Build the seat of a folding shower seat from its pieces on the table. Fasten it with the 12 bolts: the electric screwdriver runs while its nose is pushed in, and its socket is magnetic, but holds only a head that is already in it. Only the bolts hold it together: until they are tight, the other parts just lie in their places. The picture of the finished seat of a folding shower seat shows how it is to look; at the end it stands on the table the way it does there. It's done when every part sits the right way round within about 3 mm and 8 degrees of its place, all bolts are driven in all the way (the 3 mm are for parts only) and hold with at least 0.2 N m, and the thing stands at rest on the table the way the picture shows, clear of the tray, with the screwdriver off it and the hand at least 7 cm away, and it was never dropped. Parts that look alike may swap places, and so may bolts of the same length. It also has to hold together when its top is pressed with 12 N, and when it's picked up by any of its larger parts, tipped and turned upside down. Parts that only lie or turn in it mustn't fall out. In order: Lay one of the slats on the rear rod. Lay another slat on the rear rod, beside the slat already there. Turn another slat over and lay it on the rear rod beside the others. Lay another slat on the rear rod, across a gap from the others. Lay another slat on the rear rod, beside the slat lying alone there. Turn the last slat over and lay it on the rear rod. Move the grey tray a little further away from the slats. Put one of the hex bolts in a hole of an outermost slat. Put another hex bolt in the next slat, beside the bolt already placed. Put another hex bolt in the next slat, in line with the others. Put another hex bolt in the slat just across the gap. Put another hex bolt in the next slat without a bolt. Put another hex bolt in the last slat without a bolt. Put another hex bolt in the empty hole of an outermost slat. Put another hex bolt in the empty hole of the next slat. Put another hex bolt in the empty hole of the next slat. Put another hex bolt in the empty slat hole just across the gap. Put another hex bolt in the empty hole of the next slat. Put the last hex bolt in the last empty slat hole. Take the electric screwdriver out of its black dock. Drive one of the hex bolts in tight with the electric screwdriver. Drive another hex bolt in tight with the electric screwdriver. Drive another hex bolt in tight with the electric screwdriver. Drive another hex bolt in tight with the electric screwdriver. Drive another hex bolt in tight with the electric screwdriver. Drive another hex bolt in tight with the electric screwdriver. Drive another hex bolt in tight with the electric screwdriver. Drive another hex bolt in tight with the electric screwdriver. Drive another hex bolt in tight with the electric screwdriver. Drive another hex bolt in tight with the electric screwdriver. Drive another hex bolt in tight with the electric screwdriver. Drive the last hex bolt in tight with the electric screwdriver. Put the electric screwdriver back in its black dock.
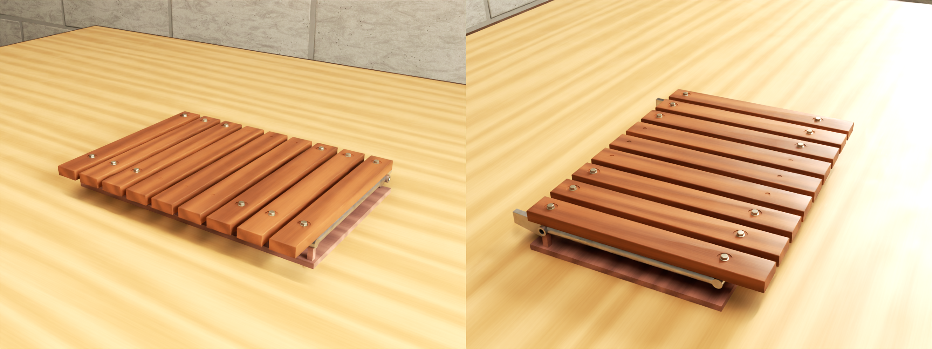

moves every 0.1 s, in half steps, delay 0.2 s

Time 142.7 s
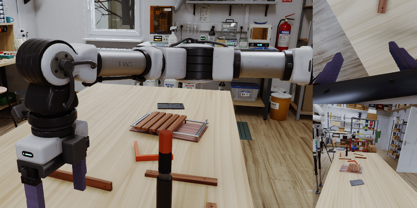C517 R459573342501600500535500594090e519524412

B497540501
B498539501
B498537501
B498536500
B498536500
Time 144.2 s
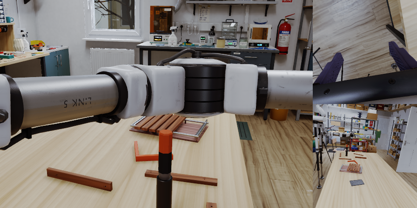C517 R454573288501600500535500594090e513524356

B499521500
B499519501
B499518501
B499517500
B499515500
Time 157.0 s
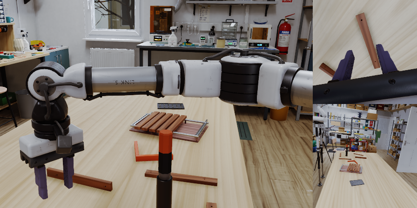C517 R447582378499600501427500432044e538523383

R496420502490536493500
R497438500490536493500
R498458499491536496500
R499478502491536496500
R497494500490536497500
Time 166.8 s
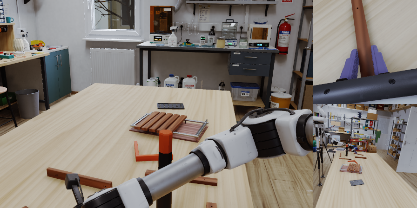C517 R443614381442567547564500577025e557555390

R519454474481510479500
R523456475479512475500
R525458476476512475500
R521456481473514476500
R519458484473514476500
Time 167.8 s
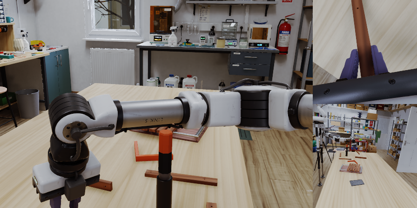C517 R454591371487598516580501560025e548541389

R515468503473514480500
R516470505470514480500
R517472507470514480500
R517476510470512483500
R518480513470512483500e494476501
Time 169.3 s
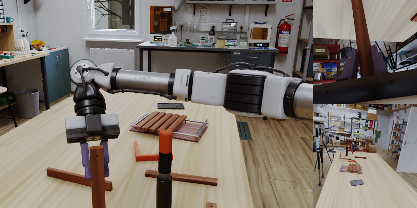C517 R468579381518577439596501530025e543534387

R502506501
hold
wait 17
R500502500
R500504500
R500508500
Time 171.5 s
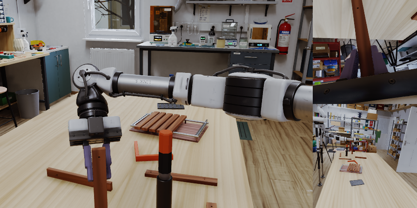C517 R469580381518576438596500529025e543535387

R501508498
R501508498
R500506500
R500506500
hold
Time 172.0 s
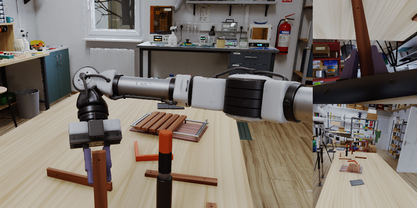C517 R469582381518576438596500529025e544536387

R501504498
R501506498
hold
hold
hold
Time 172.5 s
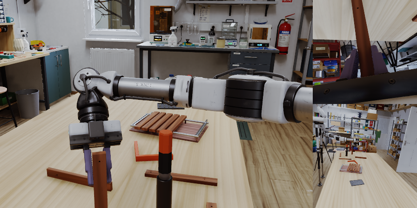C517 R469582381518576438596501529025e544536387

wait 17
R501506498500500500517
hold
hold
hold
hold
hold
R500498500502500501500
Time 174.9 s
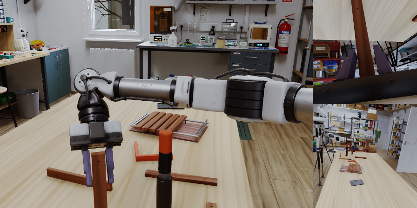C517 R469583381518576438596500529042e544536387

R499500502506500502500
R499500502512500504500
R498498499521500505500
R499496502529500508500
R499496502533500509500
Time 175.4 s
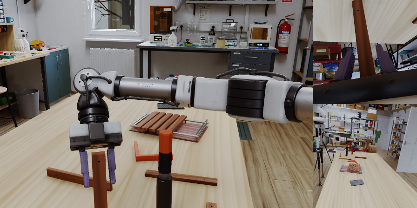C517 R469583381517581443596501529042e547535390

R500498503535500510500
R499498502536500512500
R499496502536500512500
R500496500535500510500
R500498500535500510500
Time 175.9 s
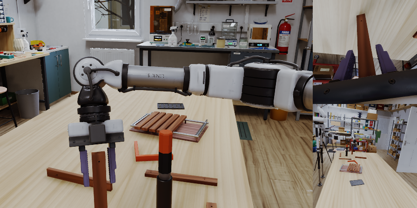C517 R469582381507597475596500529042e555529395

R500498500536500512500
R500496500536500512500
R501496498535500510500
R500498497535500510500
R498498499536500512500
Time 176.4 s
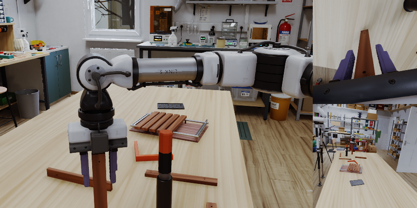C517 R469582381498600505596500529042e559521397

R498498499536500512500
R501498498535500510500
R501500498535500510500
R500500500537500510500
R500500500537500510500
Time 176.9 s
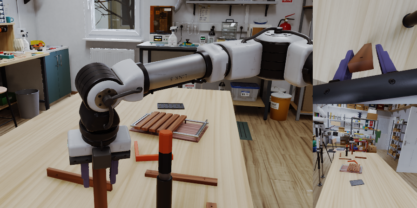C517 R469581381489592537596500529042e557514396

R500500497535500510500e478494486
R500500497535500510500
R500500497536500512500
R500498497536500512500
R501498498537500510500
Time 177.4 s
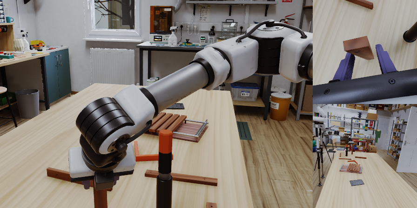C517 R469581381480573565596500529042e551511391

R501498498537500510500
R501500498535500510500e459492465
R501502498535500510500e456482458
R501500498533500509500
R501500498527500507500
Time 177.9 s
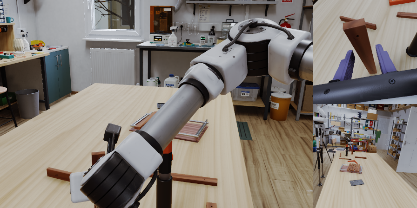C517 R469581380474542587596500529042e540509383

R500502500518500506500
R500502500512500504500
R500500500
hold
R500500500500500500460
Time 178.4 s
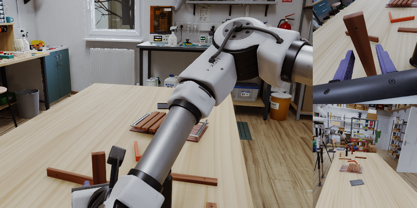C517 R469581380472526592596500529042e535511379

R500500500500500500460
R500500500500500500460
hold
hold
R500500500500500500469
hold
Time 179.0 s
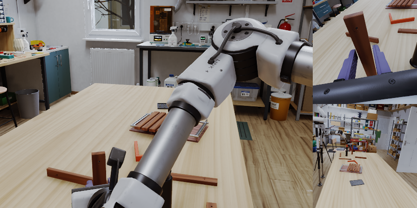C517 R469581380472526592596500529025e535511379

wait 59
R500492500
R503482500
R503468500
R500456500
R493448502
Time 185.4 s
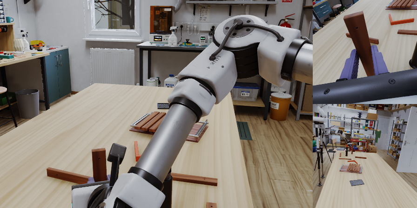C517 R470577380472527592596500529025e536509379

R484450505
R464460508
R446472510
R426484513
R415492517
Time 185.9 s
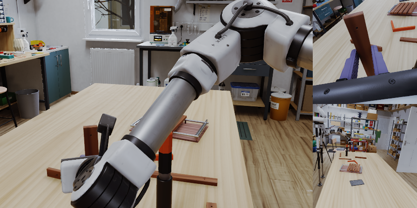C517 R462566381472527592596500529025e537503378

R415498517
R425502515
R444500509
R464500506
R483500503
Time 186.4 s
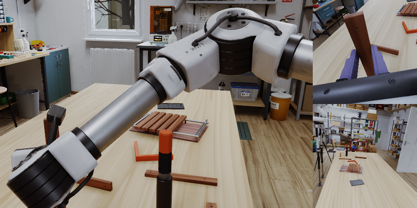C517 R441565386472527592596500529025e529508370

R494500501500500500500
hold
hold
hold
hold
hold
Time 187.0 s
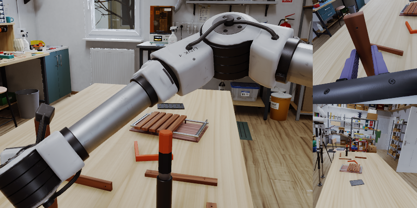C517 R440565386472527592596500529025e528509369

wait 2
B500498500
B501495500
B501491500
B501488500
B501486500
B502483500
B502480500
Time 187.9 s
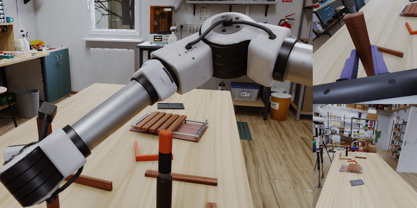C517 R440565390472527592596500529025e528509374

B502478500
B502475500
B503473500
R500500500 B503471500
B504468499
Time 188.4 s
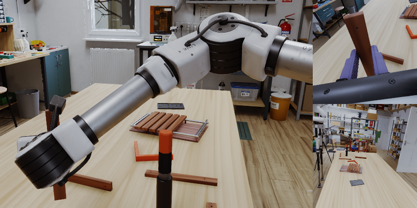C517 R441565403472527592596500529025e529509387

B504466499
B504464500
B503463500
B504461500
B504459500
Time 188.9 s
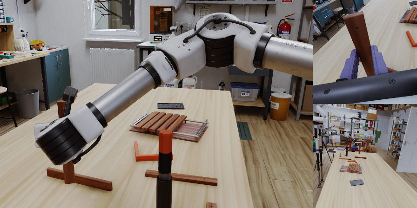C517 R442565422473527592596500529025e530509406

B504458500
B504457500
B505456500
B505455499
B505455499
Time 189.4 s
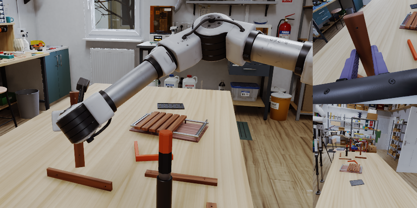C517 R443565443473527592596500529025e531509429

B504454500
B504454500
B505454500
B505455500
B505455500
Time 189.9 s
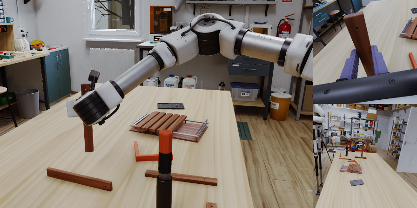C517 R444565468473527592596500528025e532509454

B504455499
B504456499
B504457500
B505459500
B505460500
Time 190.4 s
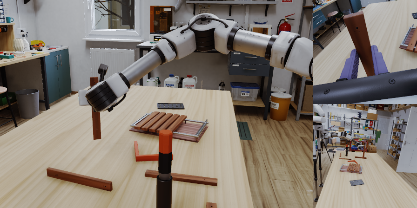C517 R446565495473527592596500528025e534509478

B504461500
B504462500
B503465500
B503467500
B503469500
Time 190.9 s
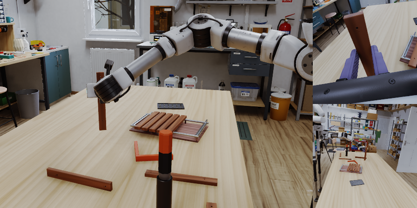C517 R447565516473527592596500528025e534509499

B503471499
B503473499
B503475500
B502478500
B502481500
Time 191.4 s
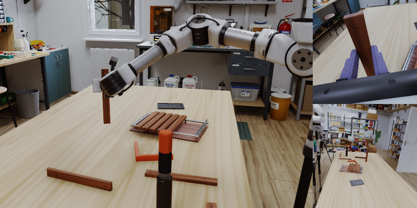C517 R447565531473527593596500528025e535509515

B502484500
B501487500
B501489500
B501492500
B501495500
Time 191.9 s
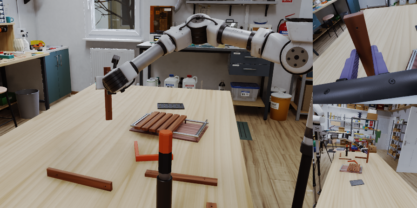C517 R448565540473527593596500528025e536509523

hold
hold
hold
hold
hold
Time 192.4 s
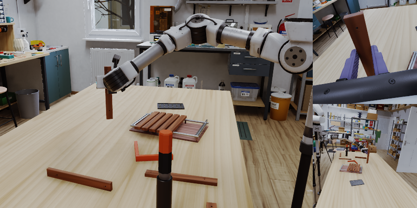C517 R448565541473527593596500528025e536509524

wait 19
R500500500498500499500
R502500501494500498500
R502500504485502497500
R504500505478502493500
R505500506471502492500
